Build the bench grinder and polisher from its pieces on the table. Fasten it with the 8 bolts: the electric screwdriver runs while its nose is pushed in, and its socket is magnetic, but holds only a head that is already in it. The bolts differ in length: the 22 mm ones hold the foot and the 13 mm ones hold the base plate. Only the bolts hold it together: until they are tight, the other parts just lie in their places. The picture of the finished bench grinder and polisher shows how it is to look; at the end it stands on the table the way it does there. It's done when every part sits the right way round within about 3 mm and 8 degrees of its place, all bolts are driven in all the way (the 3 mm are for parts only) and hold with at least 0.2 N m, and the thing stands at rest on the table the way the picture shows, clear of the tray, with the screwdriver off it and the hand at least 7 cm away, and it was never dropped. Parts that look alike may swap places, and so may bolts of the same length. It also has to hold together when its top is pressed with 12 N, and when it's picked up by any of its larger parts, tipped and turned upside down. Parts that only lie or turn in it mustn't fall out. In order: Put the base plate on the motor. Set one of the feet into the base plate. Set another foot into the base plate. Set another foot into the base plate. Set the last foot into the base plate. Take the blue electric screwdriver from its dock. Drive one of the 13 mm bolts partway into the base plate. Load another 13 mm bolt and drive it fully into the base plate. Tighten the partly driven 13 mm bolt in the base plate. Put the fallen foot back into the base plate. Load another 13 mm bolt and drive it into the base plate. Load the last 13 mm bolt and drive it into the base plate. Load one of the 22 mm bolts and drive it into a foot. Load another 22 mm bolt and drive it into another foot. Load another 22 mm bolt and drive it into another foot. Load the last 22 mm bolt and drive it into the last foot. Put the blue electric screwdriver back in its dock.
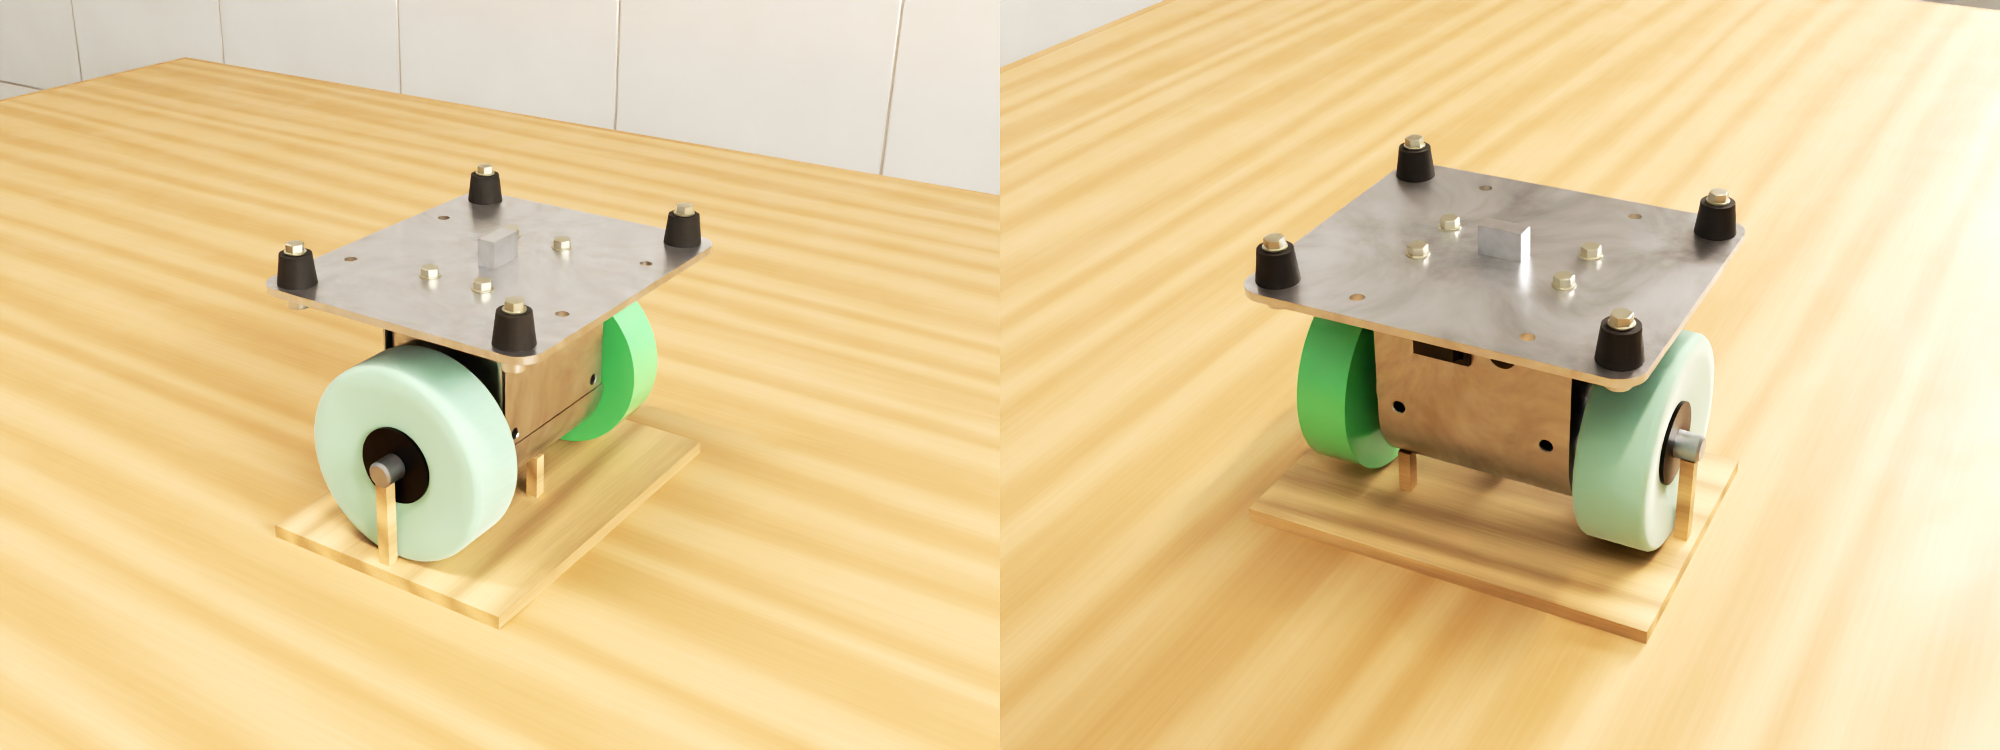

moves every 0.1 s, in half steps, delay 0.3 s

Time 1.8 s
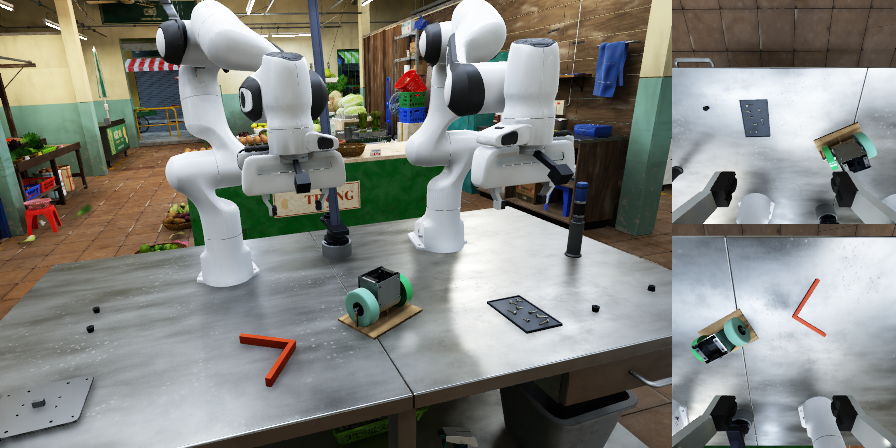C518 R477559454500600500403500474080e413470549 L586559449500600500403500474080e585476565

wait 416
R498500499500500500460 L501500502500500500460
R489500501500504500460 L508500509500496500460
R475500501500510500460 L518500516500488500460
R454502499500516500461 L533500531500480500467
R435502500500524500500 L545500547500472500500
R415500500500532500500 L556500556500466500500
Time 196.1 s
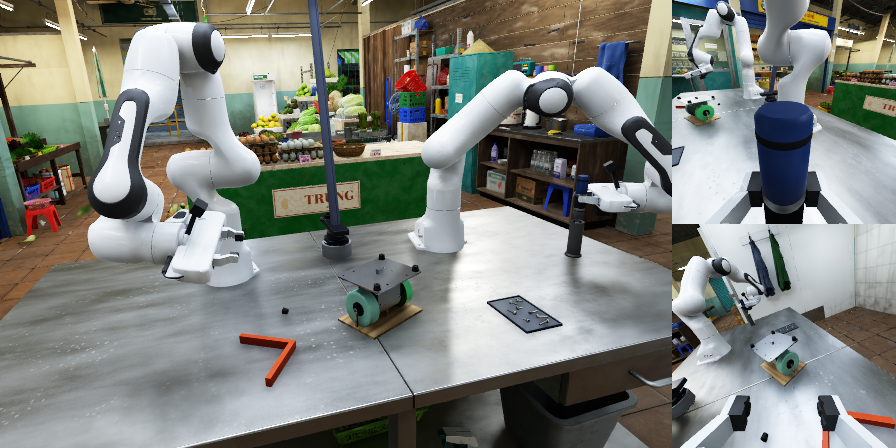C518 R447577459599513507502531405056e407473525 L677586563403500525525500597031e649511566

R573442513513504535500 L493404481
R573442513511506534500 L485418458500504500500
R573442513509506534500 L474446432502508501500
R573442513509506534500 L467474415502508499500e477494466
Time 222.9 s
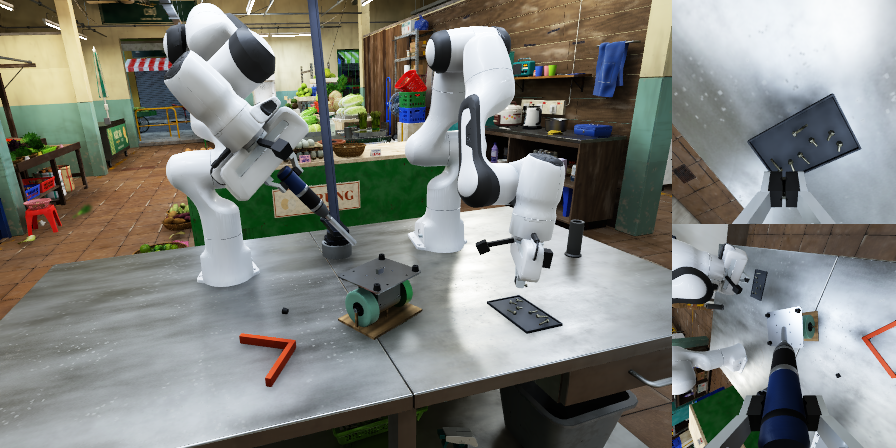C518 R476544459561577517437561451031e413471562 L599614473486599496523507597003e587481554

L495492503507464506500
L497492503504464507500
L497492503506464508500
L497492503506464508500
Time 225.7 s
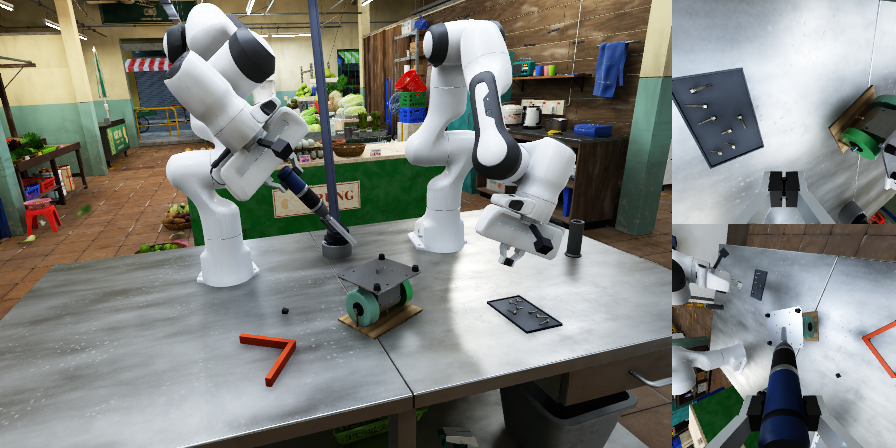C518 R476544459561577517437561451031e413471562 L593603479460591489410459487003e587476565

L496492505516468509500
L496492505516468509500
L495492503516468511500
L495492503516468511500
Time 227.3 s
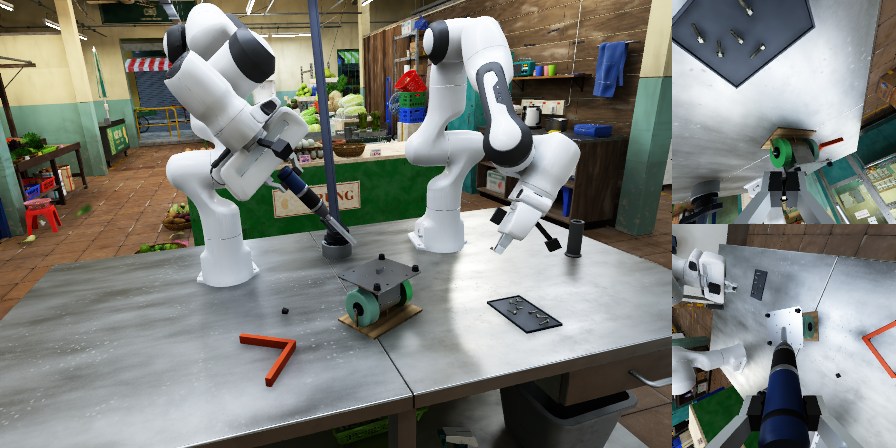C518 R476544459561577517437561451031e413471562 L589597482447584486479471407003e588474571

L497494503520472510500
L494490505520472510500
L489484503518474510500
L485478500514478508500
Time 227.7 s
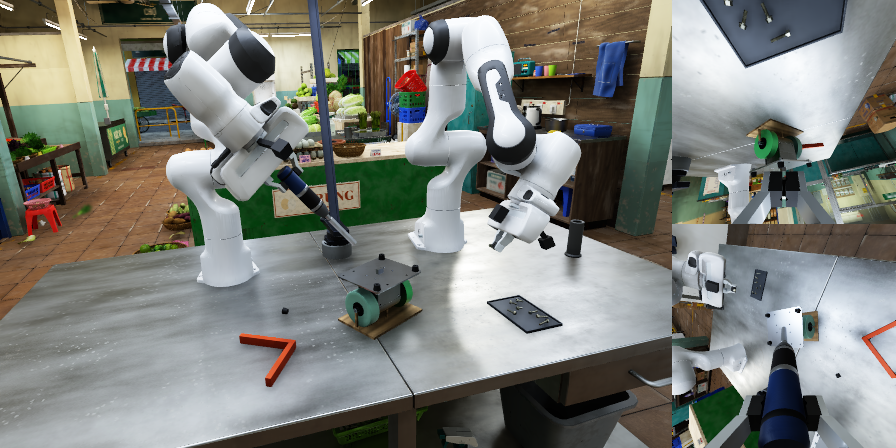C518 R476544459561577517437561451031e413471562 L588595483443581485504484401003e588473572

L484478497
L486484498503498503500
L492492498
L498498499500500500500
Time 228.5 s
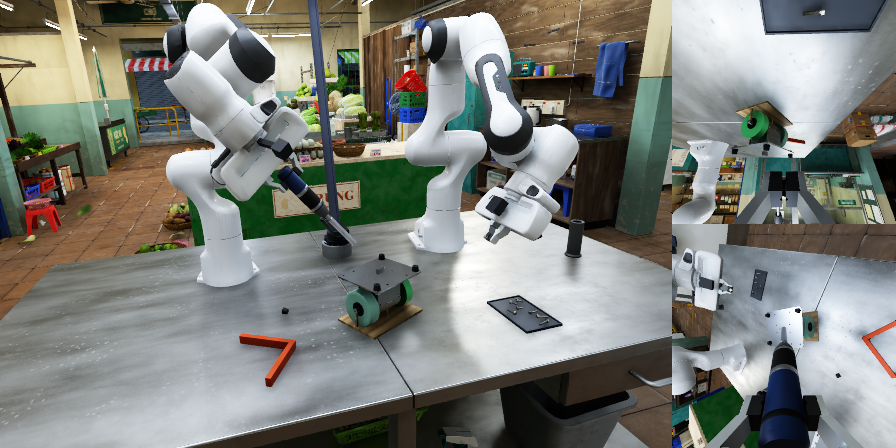C518 R476544459561577517437561451031e413471562 L584590483440579484525500403003e588472577

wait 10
R502498501
R510498501
R524498505
R543498509
R565498513
R585498517
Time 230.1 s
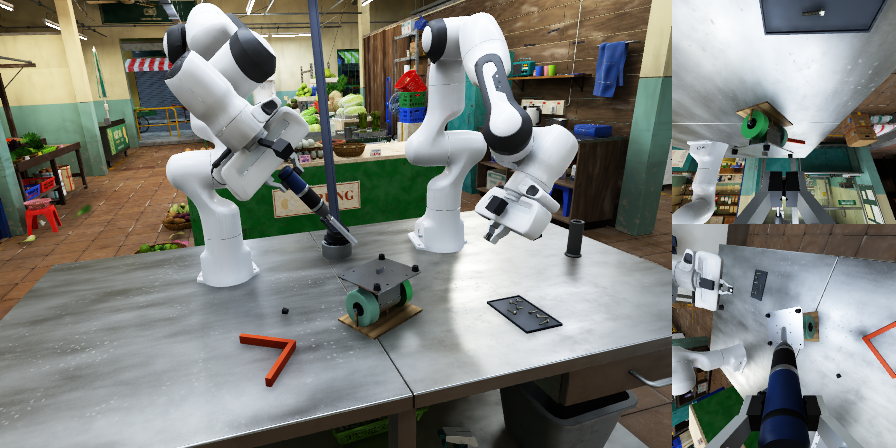C518 R477544459562577517437561451031e413471562 L584590483440579484525500403003e588472577

R597498518
R603496520
R604496522
R604496521
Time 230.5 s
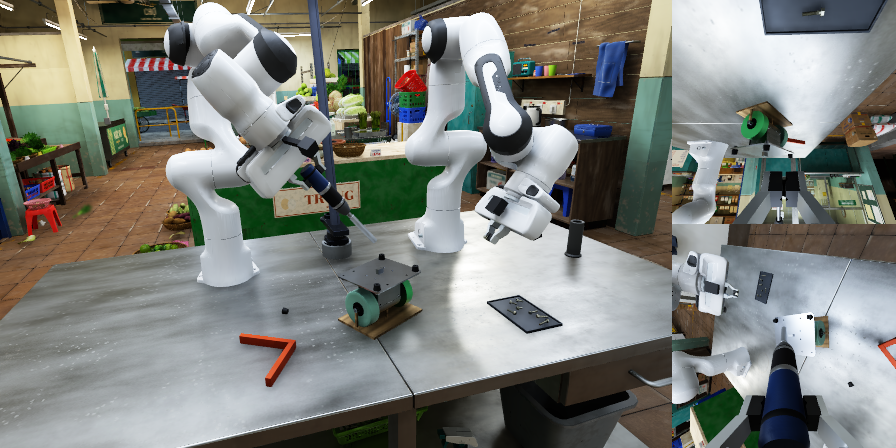C518 R490544462561577517437561451031e414471560 L584590483440579484525500403003e588472577

R606498521
R604498521
R604498521
R603496518
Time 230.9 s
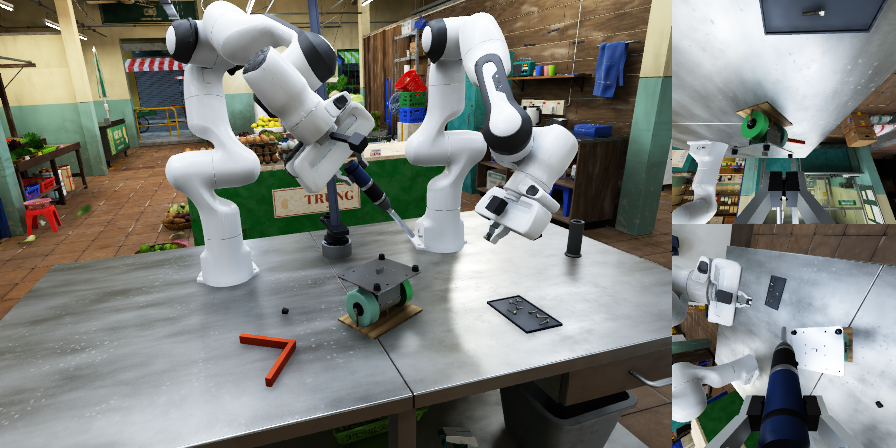C518 R512544466561577517437560451031e417471553 L584590483441579484525500403003e588472577

R599498519
R583506516
R565516513499500496500
R541518508
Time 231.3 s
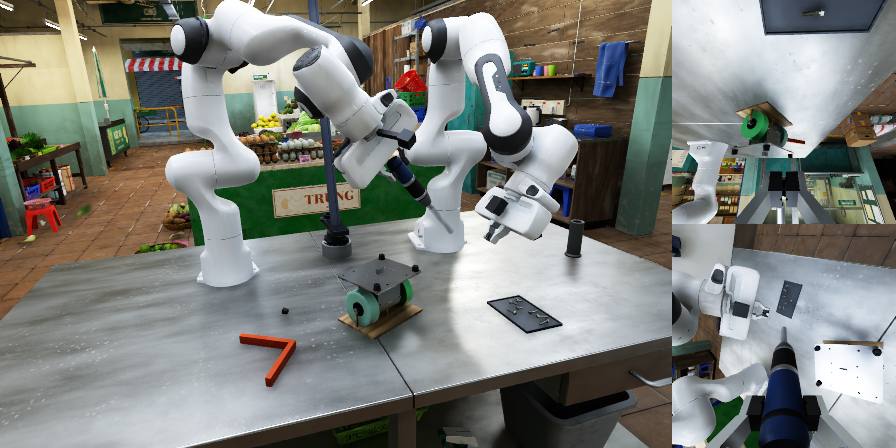C518 R534544471561578517437560451031e423471543 L584590483441579484525500403003e588472577

R521516506
R508508502
hold
L500498500
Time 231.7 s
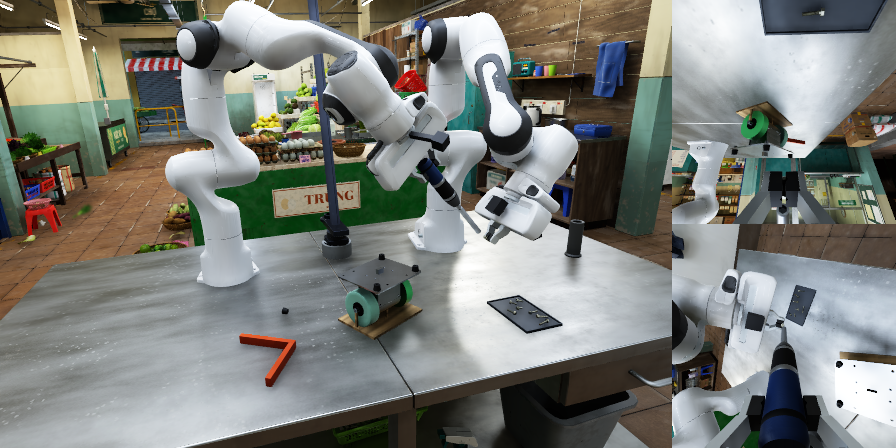C518 R548547474562577517437561451031e428473534 L584590483440579484525500403003e588472577

hold
hold
hold
hold
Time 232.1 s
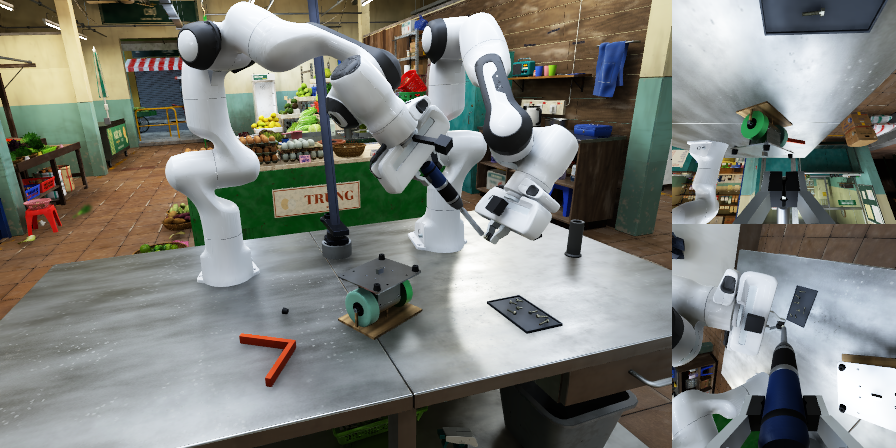C518 R549548474562577517438561451031e429474534 L584590483440579484525500403003e588472577

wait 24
L498500499
L496498499
L494496500
L494494500
L494496498
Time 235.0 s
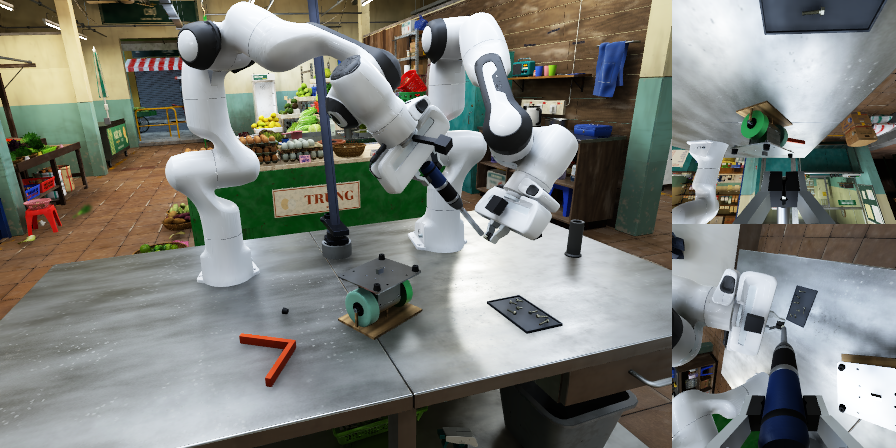C518 R549548474562577517438561451031e429474534 L584590483440579484525500403003e588472577

L496498499
L498498499
L498496499
L498496499
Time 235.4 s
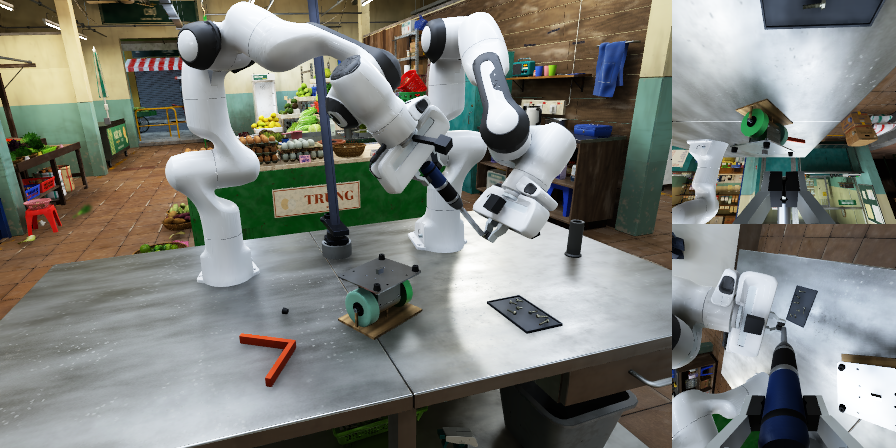C518 R549548474562577517438561451031e429474534 L582589483440579484525500403003e588472578

L496496499
hold
hold
hold
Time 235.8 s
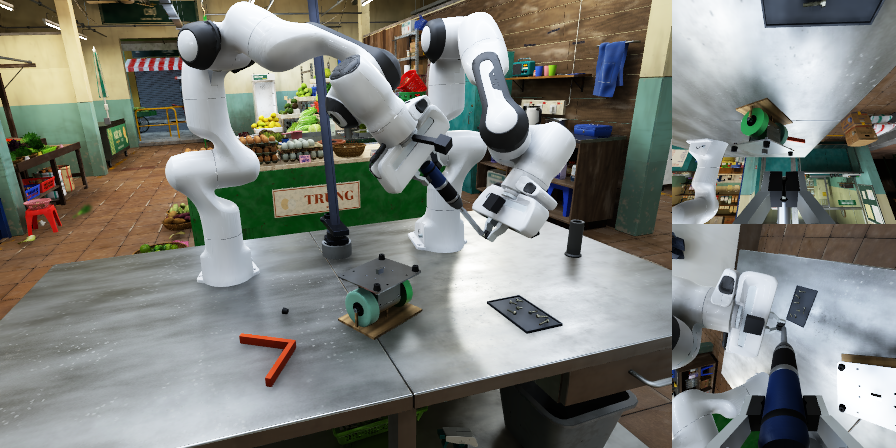C518 R549548474562577517438561451031e429474534 L582588483441579484525500403003e588472578

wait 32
L500500500
hold
L499500498
hold
L498498499
hold
L498496499
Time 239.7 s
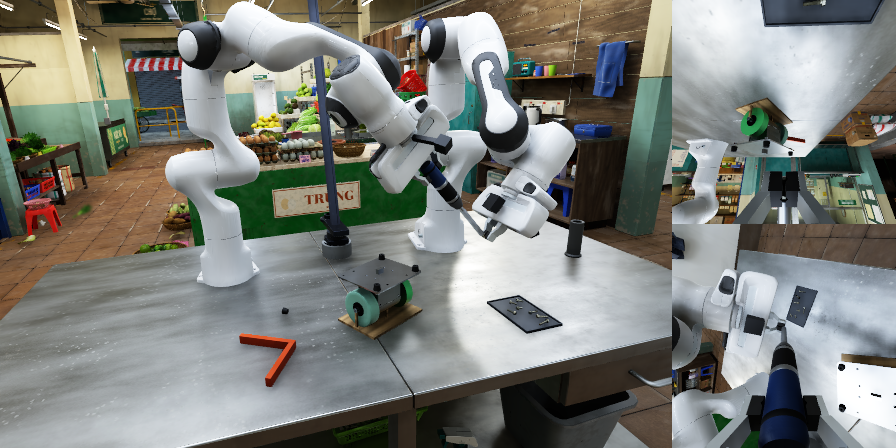C518 R549548474562577516438561451031e429474534 L582588483440579484525500403003e588472578

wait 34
L498496499
L496494499
L494492498
L492490498
hold
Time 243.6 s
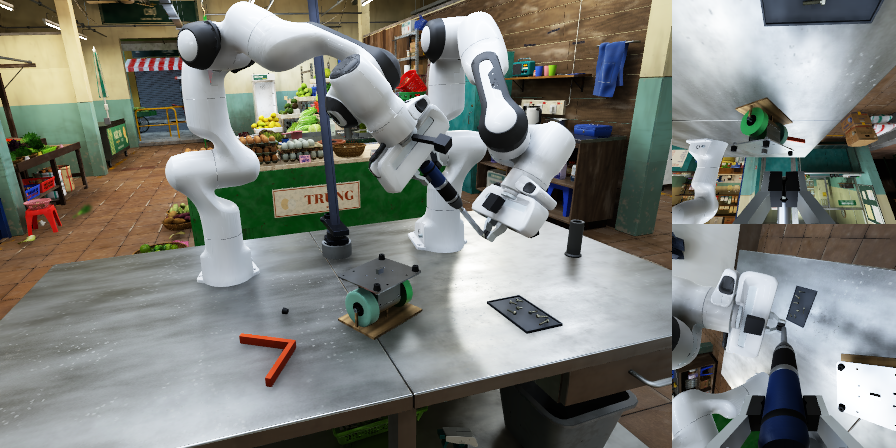C518 R549547474562577516438561451031e429474534 L582588483441579484525500403003e588472578

L494492498
L496494499
hold
hold
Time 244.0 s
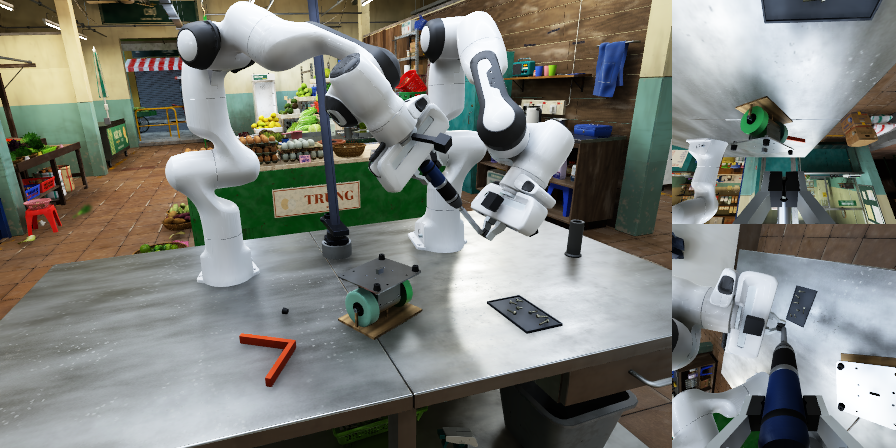C518 R549547474562577517438561451031e429474534 L581587482441579484525500403003e588472579

hold
L501500498
L504504499
hold
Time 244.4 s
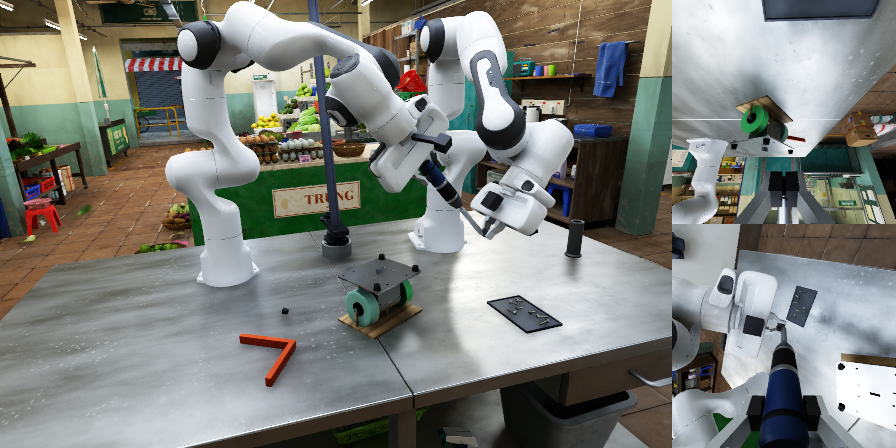C518 R549547474562577517438561451031e429474534 L581587482441579484525500403002e588472579

L502500501
hold
hold
hold
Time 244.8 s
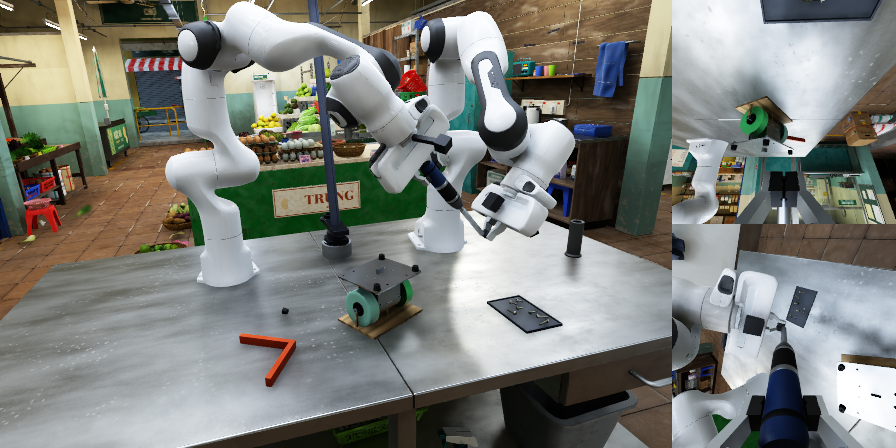C518 R549548474562577516438561451031e429474534 L582588482440579484525500403002e588472578

hold
hold
hold
hold
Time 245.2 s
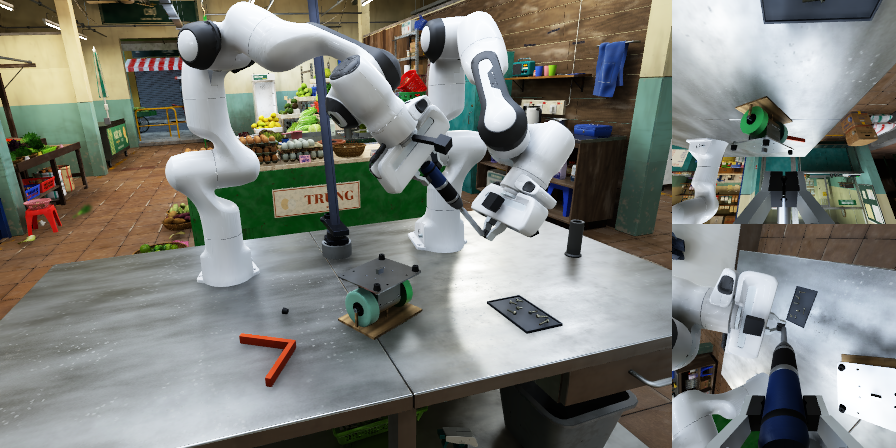C518 R549548474562577516438561451031e429474534 L582588482440579484525500403002e588472578

hold
hold
hold
hold
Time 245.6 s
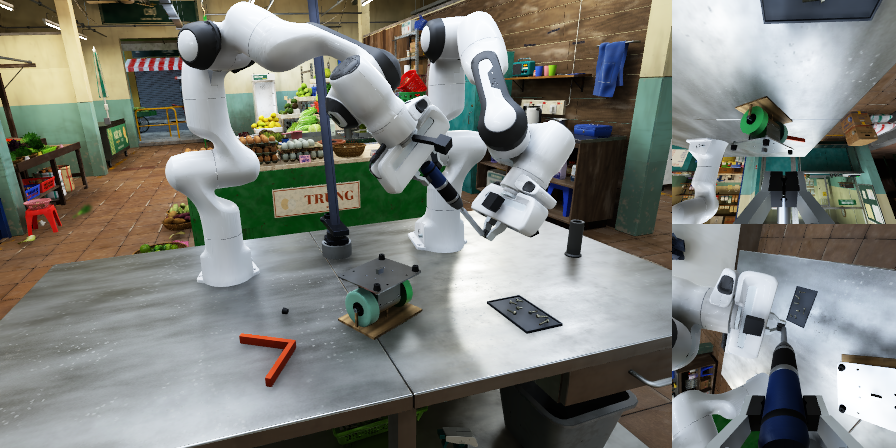C518 R549548474562577516438561451031e429474534 L582588482440579484525500403002e588472578

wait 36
L500502500500498500514
L500502500500498500507
L500500500
hold
R499496498 L502498501
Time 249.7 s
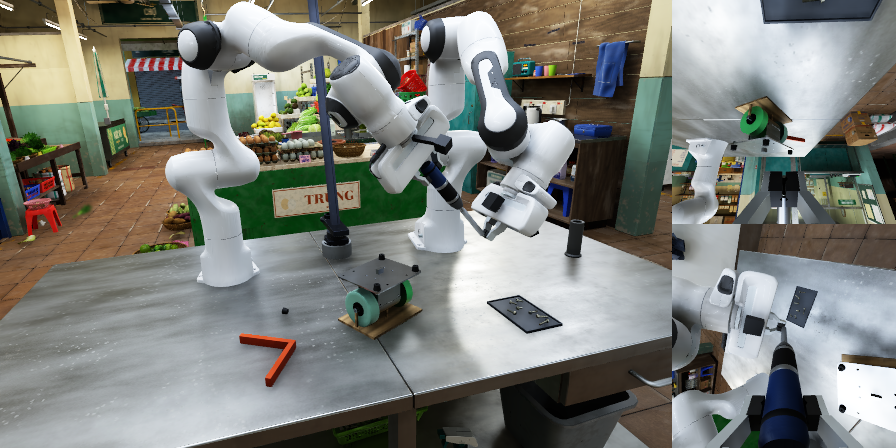C518 R549548474562577516438561451031e429474534 L581588482441579484526500403003e588472578

R492490498 L506492502
R482484497499500502500 L515486505501500498500
R465480498497500510500 L531484507504500495500
R452484500494500519500 L541494508506498487500
R444492504492500527500 L543522502509496478500
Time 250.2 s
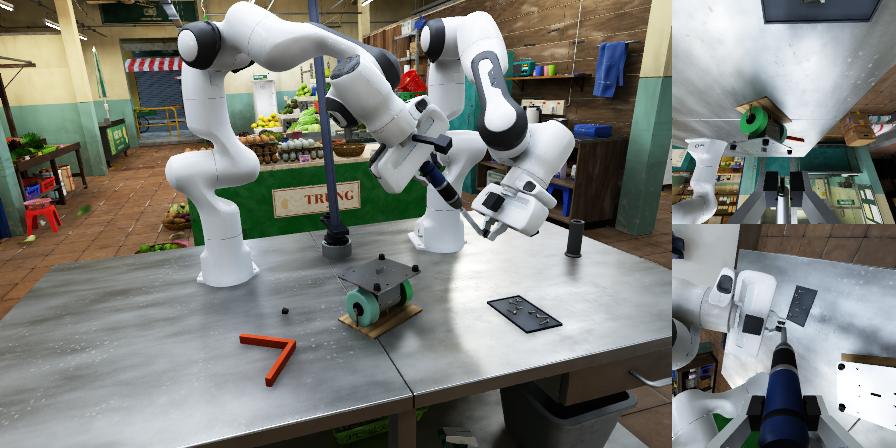C518 R549547474562577517438561451031e429473534 L582587483441579484526500403009e588472579

R441500508493500531500 L540552497511494470500
R439504509492500533500 L537568496513492469500
R438504511490500535500 L534568498512492466500
R438504511490500535500e495498538 L534568498510492465500
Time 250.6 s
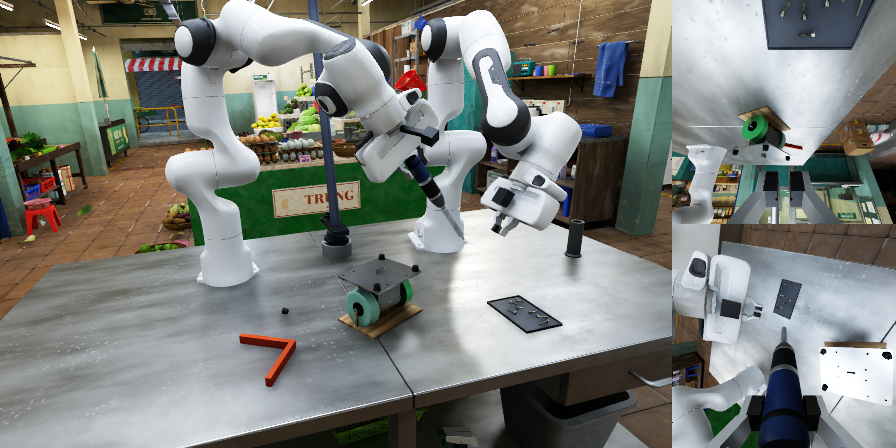C518 R539544474551585513430550449031e425472541 L590587484448585486528501404009e588471581

R440504512492500535500 L534568498510492465500
R438506511492500535500 L536568498510492465500e485522439
R441508510492500533500 L534572498510494467500
R452520509494500527500 L532580497507494469500
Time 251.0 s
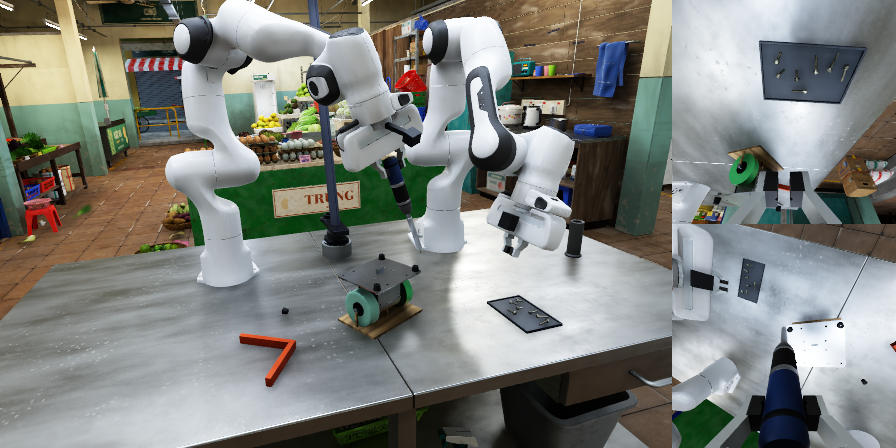C518 R526546476529596507420528447031e423471549 L598601483470595492533502406009e588474570

R465532506494498521500 L525584499505494475500
R482532505497498512500 L515576500503496484500
R496520501 L508562500
R500508500 L502542501
